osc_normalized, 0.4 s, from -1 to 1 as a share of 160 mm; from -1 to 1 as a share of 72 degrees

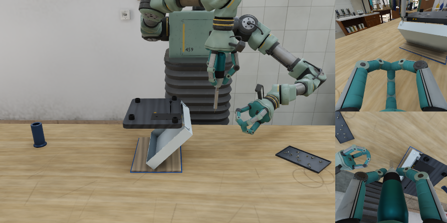R 568 30 284, -1 -4 -100, -7 -100 4, 23, tips 0 -19 146, 18 11 146, -16 9 146. L 536 124 112, 64 -72 -26, -60 -68 41, 0, tips 0 7 132, 6 -3 132, -6 -3 132. Base. Camera 1416 -90 515, -93 -4 -37, -4 100 -1

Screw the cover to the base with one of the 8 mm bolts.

[0.141, -0.282, 0.085, 0.010, -0.008, -0.078, 0.88, 0.000, 0.000, 0.000, 0.000, 0.000, 0.000, 0.000, 0.000, 0.000, 0.057, 0.276, -0.072, 0.194, 0.099, -0.071, 0.94, 0.000, 0.050, 0.020, 0.057, -0.031, 0.032, -0.064, -0.038, 0.031, 0.000, 0.000, 0.000]
